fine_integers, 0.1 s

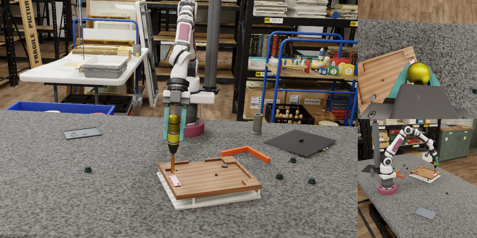R 540 -25 184, 45 -3 -89, -6 -100 0, 37. Camera 1596 27 608, -94 -3 -33, -5 100 4
54004,-2469,18352,30394,-970,7255,3651

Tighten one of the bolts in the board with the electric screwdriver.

53999,-2432,18437,30398,-960,7298,50
